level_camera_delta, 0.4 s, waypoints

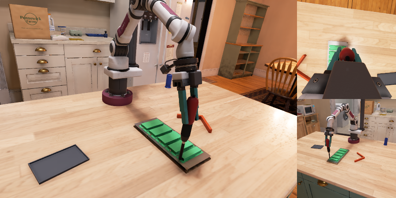R 148 252 477, 20 94 -27, -80 0 -60, 34. Camera 431, 4 39 92, 100 -9 0

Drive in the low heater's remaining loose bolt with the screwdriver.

R500504500500500500466
